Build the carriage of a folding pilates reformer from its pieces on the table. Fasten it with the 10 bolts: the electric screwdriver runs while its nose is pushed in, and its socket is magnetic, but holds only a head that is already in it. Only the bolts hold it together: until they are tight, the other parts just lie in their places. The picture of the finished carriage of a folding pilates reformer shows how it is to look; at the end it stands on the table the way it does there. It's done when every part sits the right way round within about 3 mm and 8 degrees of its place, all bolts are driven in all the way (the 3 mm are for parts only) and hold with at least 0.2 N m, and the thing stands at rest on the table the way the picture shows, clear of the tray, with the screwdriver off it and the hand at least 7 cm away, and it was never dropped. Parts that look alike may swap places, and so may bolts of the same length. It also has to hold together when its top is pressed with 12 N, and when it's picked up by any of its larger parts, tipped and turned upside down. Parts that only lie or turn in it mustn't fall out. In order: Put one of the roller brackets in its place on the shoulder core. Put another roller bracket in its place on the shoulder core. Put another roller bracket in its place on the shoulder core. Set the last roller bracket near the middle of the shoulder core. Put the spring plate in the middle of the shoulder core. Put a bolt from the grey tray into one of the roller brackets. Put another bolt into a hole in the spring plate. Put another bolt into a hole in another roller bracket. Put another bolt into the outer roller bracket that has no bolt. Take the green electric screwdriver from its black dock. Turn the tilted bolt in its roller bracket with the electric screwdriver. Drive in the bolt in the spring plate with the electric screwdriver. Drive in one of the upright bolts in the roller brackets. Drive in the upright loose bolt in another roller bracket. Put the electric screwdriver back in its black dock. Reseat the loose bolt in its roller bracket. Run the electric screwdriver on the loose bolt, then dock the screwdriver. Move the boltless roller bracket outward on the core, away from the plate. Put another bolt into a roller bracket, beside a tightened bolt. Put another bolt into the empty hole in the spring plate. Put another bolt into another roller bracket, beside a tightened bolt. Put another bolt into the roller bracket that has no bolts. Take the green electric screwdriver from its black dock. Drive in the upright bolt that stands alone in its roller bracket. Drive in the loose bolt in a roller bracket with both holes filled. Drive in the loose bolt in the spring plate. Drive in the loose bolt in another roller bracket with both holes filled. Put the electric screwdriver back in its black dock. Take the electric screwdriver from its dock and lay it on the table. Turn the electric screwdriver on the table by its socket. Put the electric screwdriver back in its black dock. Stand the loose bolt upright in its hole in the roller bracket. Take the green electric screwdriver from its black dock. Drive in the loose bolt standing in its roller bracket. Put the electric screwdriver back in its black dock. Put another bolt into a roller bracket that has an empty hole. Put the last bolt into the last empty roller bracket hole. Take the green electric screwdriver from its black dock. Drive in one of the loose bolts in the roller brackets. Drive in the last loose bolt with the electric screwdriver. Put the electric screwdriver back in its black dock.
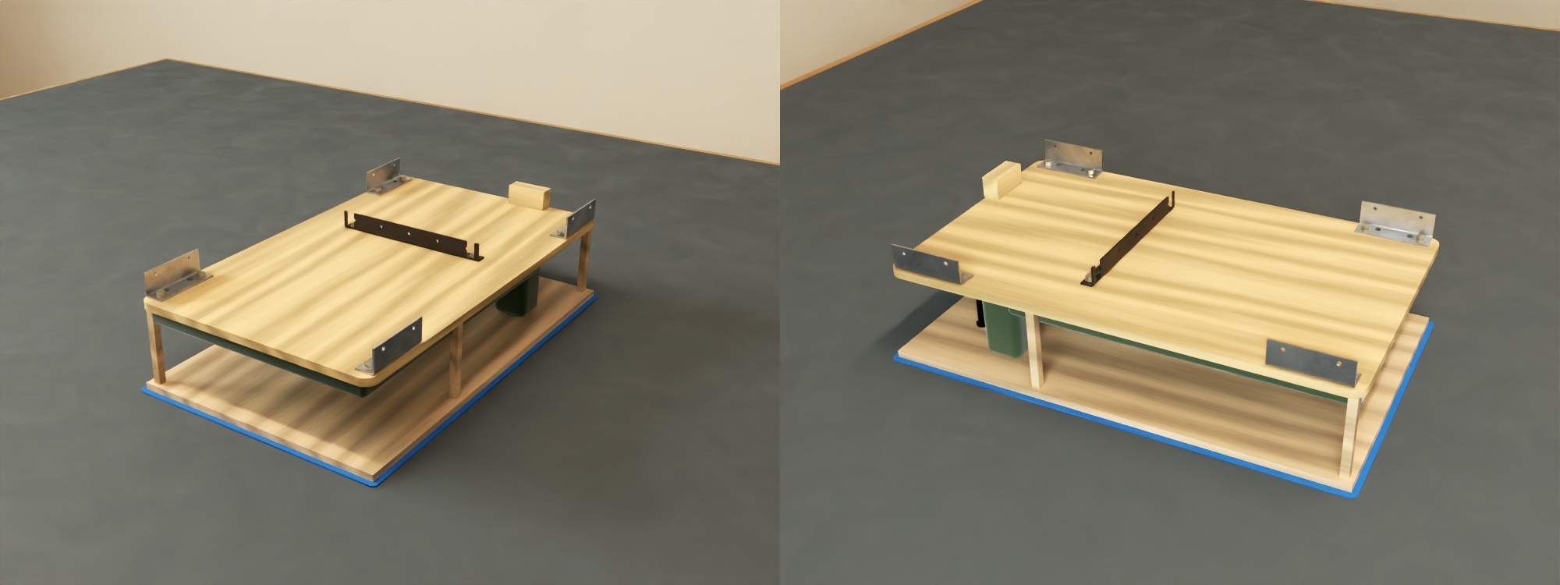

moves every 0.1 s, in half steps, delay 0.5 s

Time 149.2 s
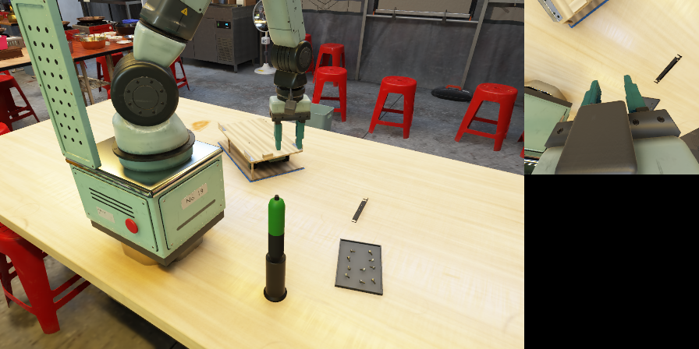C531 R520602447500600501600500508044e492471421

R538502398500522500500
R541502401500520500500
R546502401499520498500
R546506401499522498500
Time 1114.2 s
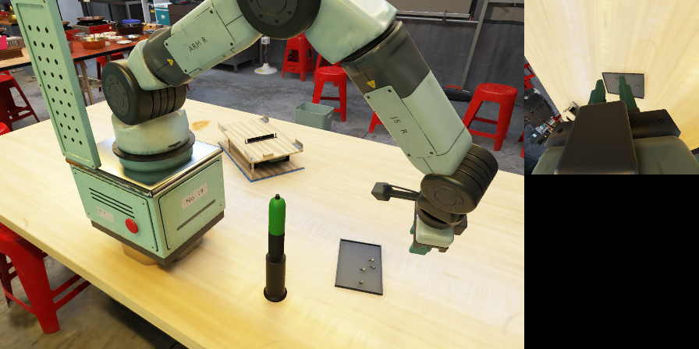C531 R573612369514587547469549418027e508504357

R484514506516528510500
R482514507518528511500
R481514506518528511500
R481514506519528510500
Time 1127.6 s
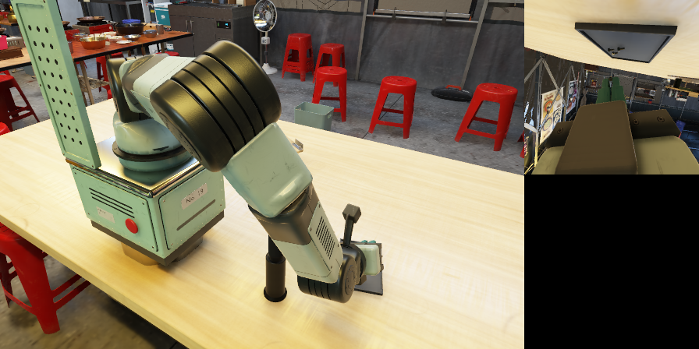C531 R557627385552544573416538537006e489528329

R515484529481472482500
R514486528483474480500
R515486527483474480500
R512486526486474481500
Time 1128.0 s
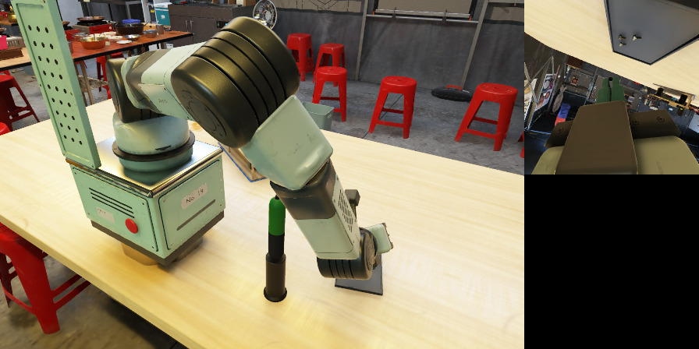C531 R559623391545549575417553515006e494524334

R514486528486472481500
R512484529486472481500
R514484528486474481500
R514486525487474482500
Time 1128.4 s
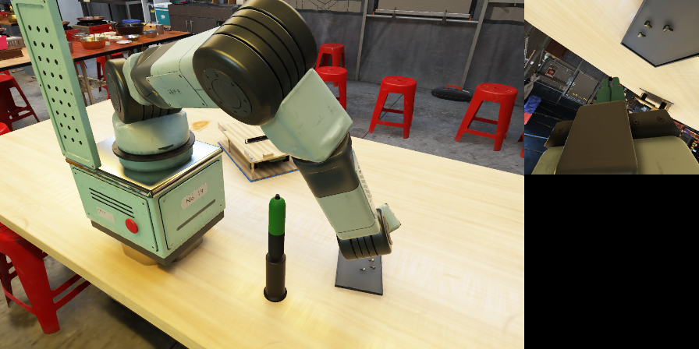C531 R562620397537553577424565492006e499520339

R514486525489472481500
R514486528489472481500
R514488528489474481500
R512486529490474479500
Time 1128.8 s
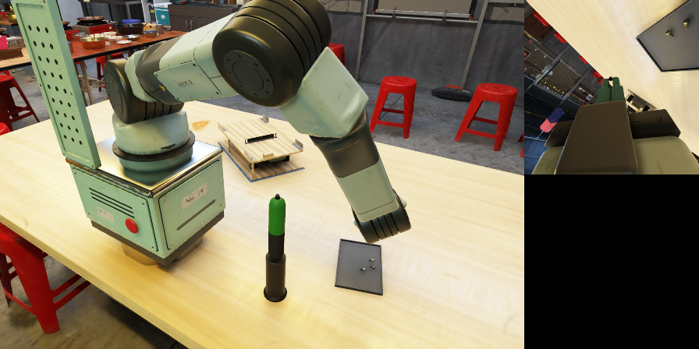C531 R565617403529556578438573471006e503517344

R514484528490472479500e512494516
R514482528490472479500
R515484527490472479500
R517484528493474480500
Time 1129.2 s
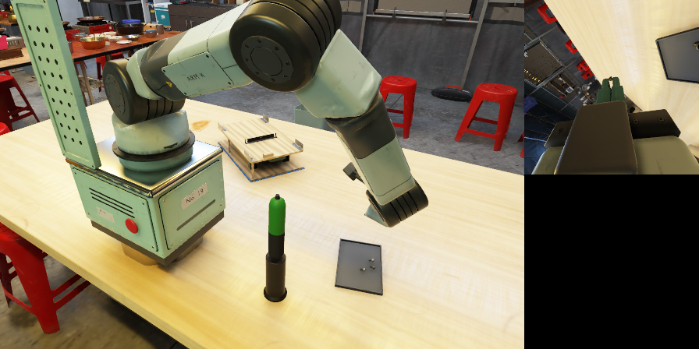C531 R568614408522559578456577454006e507515349

R517484528493474480500
R517486525493474480500
R517486525493474480500
R517486528493474480500
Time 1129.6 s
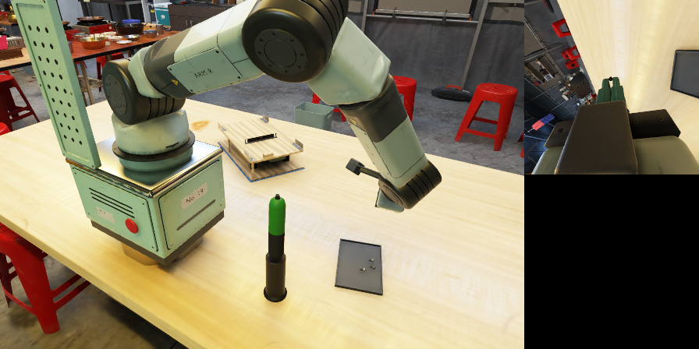C531 R571611414515562577478578442006e510513353

R517486528493472480500
R514486528493472480500
R512486529493474480500
R512486529494474481500
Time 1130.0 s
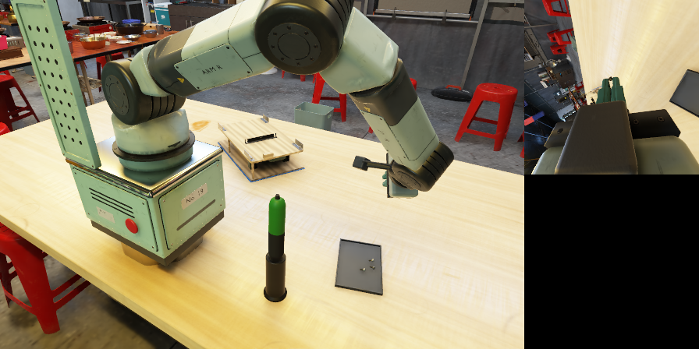C531 R574608419510564577502577436006e513513358

R512486529496474480500
R514486528496474480500
R512486526496474480500
R512484526494472478500
